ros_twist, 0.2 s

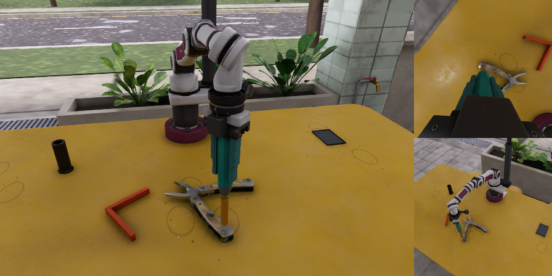R 560 24 200, 2 -1 -100, -75 -67 -1, 30. Camera 1041 -95 548, -87 15 -48, 17 99 0

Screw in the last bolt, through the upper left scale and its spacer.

twist: {linear: {x: -0.001, y: -0.003, z: -0.021}, angular: {x: 0.00, y: 0.00, z: 0.00}}
gripper: {position: 0.000}
